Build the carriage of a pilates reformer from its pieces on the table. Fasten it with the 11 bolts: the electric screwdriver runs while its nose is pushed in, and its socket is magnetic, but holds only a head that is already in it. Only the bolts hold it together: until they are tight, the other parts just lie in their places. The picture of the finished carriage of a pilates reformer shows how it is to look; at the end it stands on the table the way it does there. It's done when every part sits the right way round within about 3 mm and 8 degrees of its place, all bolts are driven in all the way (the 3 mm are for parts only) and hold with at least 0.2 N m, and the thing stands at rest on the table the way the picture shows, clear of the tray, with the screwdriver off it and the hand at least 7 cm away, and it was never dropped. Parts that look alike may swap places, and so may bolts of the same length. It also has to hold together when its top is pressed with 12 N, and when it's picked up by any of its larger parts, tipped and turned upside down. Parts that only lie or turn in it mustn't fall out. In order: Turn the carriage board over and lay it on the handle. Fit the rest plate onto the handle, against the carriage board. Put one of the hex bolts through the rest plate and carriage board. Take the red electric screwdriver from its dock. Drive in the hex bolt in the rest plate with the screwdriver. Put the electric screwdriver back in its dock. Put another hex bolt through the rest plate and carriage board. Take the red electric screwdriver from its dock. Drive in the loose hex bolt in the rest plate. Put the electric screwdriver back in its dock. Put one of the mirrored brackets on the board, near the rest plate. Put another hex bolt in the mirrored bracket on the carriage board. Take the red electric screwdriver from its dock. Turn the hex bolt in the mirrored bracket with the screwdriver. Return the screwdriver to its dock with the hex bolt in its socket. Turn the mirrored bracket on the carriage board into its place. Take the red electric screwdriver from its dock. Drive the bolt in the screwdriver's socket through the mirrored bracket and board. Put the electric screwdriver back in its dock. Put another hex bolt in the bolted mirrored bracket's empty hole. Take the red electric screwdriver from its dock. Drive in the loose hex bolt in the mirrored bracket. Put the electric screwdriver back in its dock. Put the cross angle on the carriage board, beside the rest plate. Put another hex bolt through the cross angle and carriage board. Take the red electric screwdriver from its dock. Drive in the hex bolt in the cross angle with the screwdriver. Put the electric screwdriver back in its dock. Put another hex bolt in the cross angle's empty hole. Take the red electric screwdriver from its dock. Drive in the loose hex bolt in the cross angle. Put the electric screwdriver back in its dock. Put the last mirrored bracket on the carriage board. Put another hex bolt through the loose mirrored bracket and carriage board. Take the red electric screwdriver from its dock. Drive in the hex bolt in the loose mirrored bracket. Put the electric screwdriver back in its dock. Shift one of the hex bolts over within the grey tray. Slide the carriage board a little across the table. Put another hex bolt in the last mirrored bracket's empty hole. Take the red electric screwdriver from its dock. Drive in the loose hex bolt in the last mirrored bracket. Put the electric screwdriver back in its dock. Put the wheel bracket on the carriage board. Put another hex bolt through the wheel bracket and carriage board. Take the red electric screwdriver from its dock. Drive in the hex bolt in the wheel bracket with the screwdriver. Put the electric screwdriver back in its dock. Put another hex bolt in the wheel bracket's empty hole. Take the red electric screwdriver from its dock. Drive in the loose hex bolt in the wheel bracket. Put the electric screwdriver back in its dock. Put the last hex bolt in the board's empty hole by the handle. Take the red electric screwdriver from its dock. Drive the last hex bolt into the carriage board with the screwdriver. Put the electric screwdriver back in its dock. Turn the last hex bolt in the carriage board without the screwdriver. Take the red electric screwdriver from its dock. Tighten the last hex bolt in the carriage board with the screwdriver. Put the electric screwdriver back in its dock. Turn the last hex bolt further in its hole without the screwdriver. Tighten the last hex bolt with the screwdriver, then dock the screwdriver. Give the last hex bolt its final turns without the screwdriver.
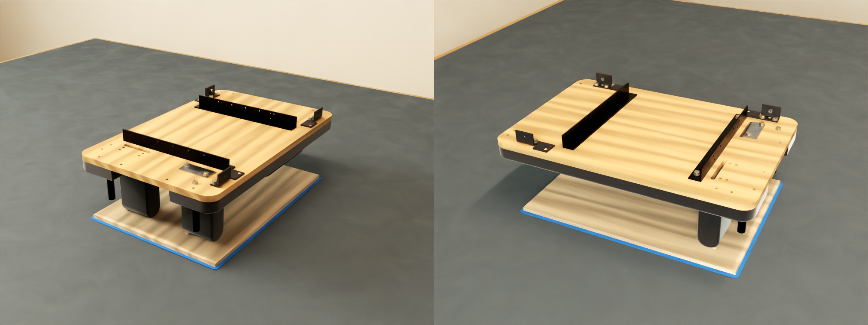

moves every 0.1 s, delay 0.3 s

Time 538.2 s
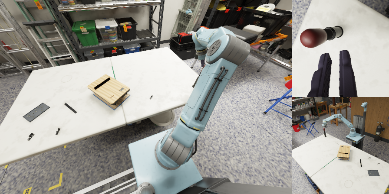C552 R606604404542590487449511415013e573541332

R456525489510523504500e494495496
R454526489509523504500
R453527490508523504500
R454525490508523504500
R455525491508524505500
